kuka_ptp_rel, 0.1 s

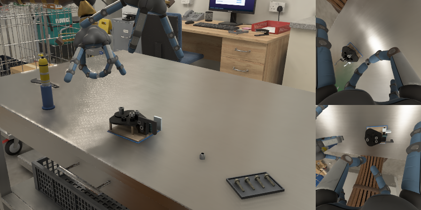R joints 45 64 -93 109 81 -90 -160, 556 -82 280, -21 21 -95, -72 -69 1, 25, tips 0 -22 179, 144 0 159, 0 22 179, -146 0 157. L joints 53 51 -100 99 66 -78 -35, 585 111 133, -10 -31 -94, -14 94 -30, 14, tips 0 17 162, 140 0 163, 0 -17 162, -134 0 167. Torso joints 512. Base. Camera -150 -767 488, 71 59 -37, 64 -77 1

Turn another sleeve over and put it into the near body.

R: PTP_REL {A1 0.80, A2 -0.94, A3 1.41, A4 -1.07, A5 2.45, A6 0.09, A7 0.40}
R: GRIP(25.0)
L: PTP_REL {A1 1.25, A2 -0.25, A3 1.51, A4 0.49, A5 2.86, A6 -0.51, A7 -0.58}
L: GRIP(12.4)
